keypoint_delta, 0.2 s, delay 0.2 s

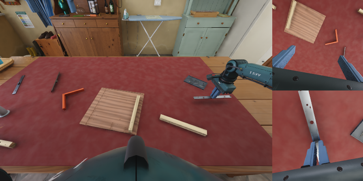R 475 477 434, 1 100 1, -5 -1 100, 7. L -258 47 413, 0 100 0, -100 0 0, 110. Base. Head 0 45. Camera 528, 0 71 71, 100 0 0

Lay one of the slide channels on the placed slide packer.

R432465484504499508497499493 L500500500 E501500
